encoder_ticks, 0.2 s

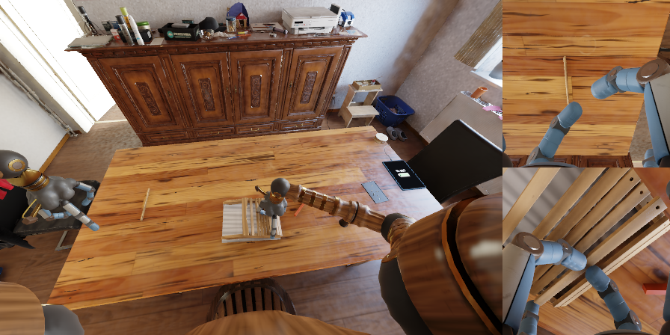R joints 69 47 -118 114 41 -83 153, 481 -164 78, 3 7 -100, -9 -99 -7, 6, tips 0 -14 163, 121 0 175, 0 12 163, -121 0 174. L joints 90 91 -107 104 86 -74 -30, 517 631 317, 0 0 -100, -71 71 0, 24, tips 0 22 163, 146 0 158, 0 -21 163, -146 0 157. Torso joints 510. Base. Camera 110 -8 988, 61 -9 -79, -14 -99 0
2830,2583,702,3346,2513,1100,3789,6,0,-14,163,121,0,175,0,12,163,-121,0,174,3071,3079,835,3231,3031,1210,1702,24,0,22,163,146,0,158,0,-21,163,-146,0,157,510,0,0,2048

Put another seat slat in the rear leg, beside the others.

2830,2582,700,3344,2511,1102,3788,0,0,-10,160,121,0,174,1,7,159,-121,0,174,3071,3079,835,3231,3031,1210,1702,24,0,22,163,146,0,158,0,-21,163,-146,0,157,510,0,0,2048
